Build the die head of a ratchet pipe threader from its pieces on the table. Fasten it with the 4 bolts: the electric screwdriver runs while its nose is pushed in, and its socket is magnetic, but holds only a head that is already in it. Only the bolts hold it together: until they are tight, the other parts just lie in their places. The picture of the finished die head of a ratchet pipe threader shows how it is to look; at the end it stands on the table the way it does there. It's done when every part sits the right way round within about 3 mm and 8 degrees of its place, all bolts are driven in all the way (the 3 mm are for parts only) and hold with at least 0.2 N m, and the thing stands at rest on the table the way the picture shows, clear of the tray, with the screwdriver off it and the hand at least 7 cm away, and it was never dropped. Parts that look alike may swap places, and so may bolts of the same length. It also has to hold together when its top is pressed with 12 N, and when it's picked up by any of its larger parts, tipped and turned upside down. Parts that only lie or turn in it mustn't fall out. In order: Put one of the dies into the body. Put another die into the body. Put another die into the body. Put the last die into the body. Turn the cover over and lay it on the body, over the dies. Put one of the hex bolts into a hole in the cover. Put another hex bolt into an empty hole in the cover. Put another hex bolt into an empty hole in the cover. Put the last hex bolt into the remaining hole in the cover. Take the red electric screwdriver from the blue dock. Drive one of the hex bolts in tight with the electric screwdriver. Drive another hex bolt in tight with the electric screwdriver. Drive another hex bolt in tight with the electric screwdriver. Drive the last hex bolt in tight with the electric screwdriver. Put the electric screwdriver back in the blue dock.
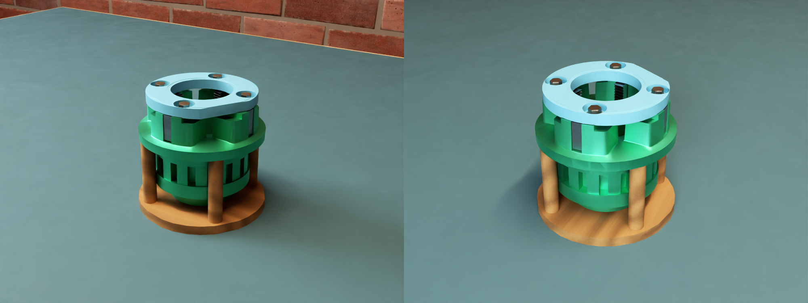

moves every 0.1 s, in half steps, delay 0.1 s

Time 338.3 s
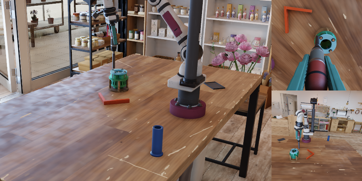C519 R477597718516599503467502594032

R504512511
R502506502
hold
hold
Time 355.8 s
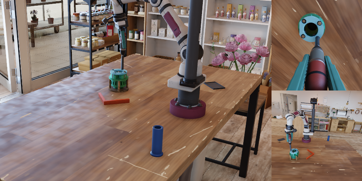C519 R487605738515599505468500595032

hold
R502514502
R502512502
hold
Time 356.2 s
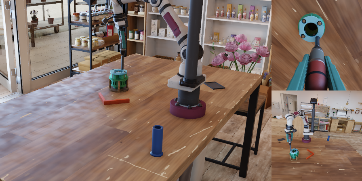C519 R487606738515599505468500595032

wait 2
R500506500
R500500500
R500486500
R500472498
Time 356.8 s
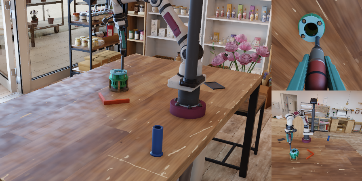C519 R487605738515599505468500595032

R504466489
R510470473
R513482460
R515494450
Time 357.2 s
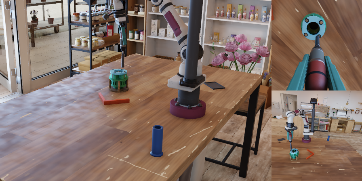C519 R488599735515599506468500595032

R512500453
R510502465
R506500481
R502500492
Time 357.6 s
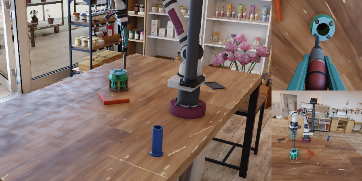C519 R491599726515599506468499595032

hold
hold
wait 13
R500500500
R502506500
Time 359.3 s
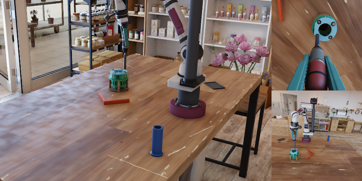C519 R491599725515599505468500595032

R500508500
R498508498
R498508498
R500508500
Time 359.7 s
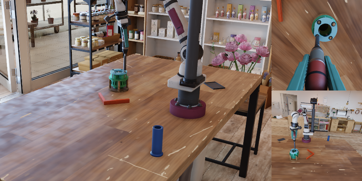C519 R491601725515599505468500595032

R500508502
R500510502
R500512500
R500512500
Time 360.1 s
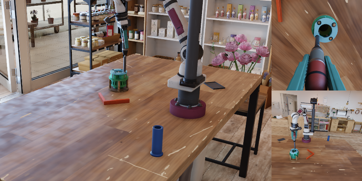C519 R491603725515599505468500595032

R500512500
R502514500
hold
R502508502500502500500
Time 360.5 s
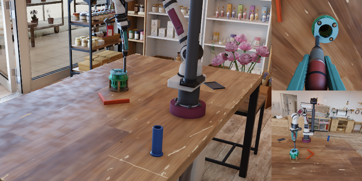C519 R491604725516599505468500595032

hold
R500508500
hold
R500508502
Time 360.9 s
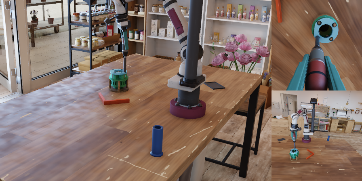C519 R491604725515599504469501595032

R500508502
hold
R500508500
hold
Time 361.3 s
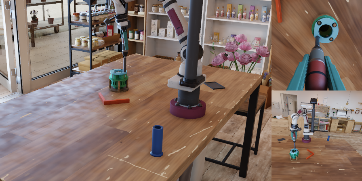C519 R491604725516599504469501595032

R500510500
hold
R502510500
hold
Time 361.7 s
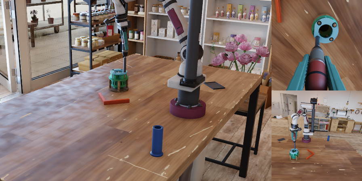C519 R491605725516599504469501595032

R500510500
R500510500
hold
hold
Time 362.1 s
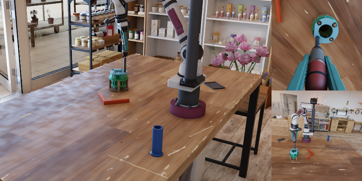C519 R491605725516599505469501595032

hold
hold
hold
R500510500
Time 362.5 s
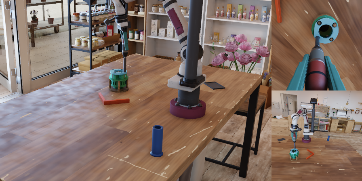C519 R491605725516599505469500595032

hold
hold
hold
R500510500
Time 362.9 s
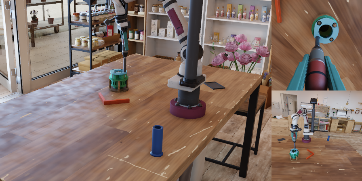C519 R491605725516599505469500595032

hold
R500510502
R500512500
hold
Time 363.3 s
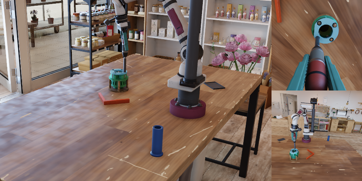C519 R491605725516599505469501595032

hold
hold
hold
hold
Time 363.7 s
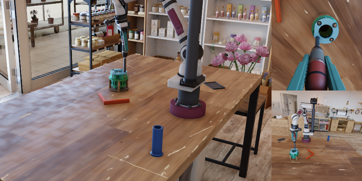C519 R491606725516599505468500595032

hold
hold
hold
R500508500
R502500500
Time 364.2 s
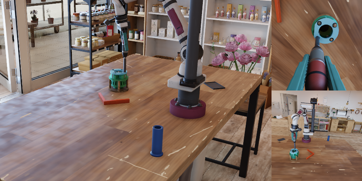C519 R491606725516599505469500595032

R502490500
R500480502
R493472503
R482468508
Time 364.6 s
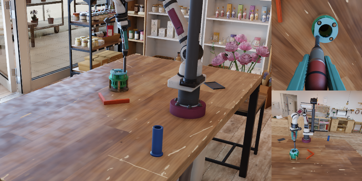C519 R491603725515599504469501595032

R468474516
R454486525
R447496529500498500500
R445502527
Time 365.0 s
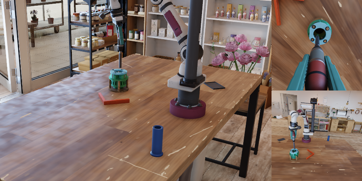C519 R483598729516599504469501595032

R452504522
R467504520
R481502514
hold
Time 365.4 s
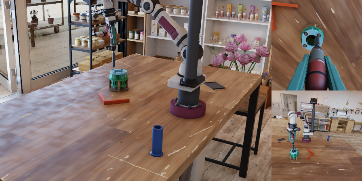C519 R474599734516599504468501595032

hold
hold
hold
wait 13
R500502500
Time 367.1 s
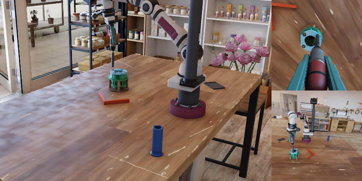C519 R474599734516599505468501595032

R500506498502500500500
R500508498
R500508500
R500510500
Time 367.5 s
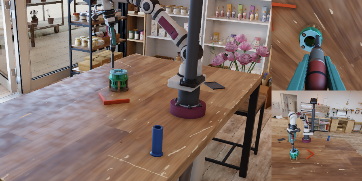C519 R474601734516599506468500595032

R502510500
R502506500
R502510500
R502512502
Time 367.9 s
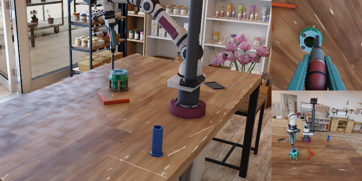C519 R474602734515599505468500595032

R502514502
R500514500
R500512500
hold
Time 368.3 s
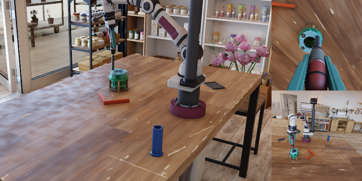C519 R474604734516599505468500595032

hold
R500508500
R500510500
hold
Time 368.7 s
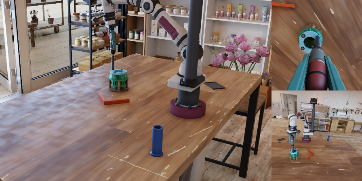C519 R474604734515599505468500595032

hold
hold
R500510502
hold
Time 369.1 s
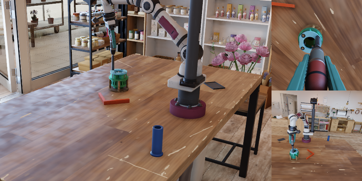C519 R474604734516599506468500595032

hold
R502510502
hold
hold
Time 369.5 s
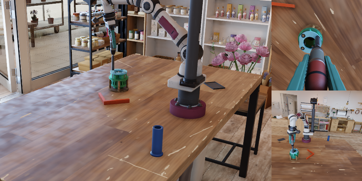C519 R474605734515599505468500595032

hold
hold
R500508502
hold
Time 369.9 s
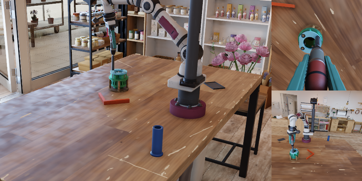C519 R474605734515599505468500595032

R498510500
hold
hold
R500510502
